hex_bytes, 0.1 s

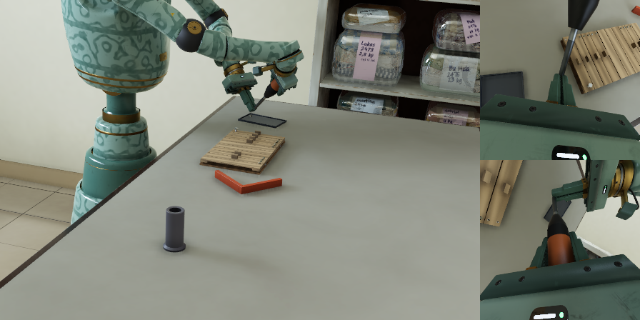R 147 468 1982, -6 65 76, -50 -68 54, 37. L 74 560 2047, 47 72 -51, -73 0 -68, 2. Base. Camera 643, 2 34 94, 100 -6 0

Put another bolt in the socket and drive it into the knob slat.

800800800800800800FF88027FF8047F6804802F3D800800800
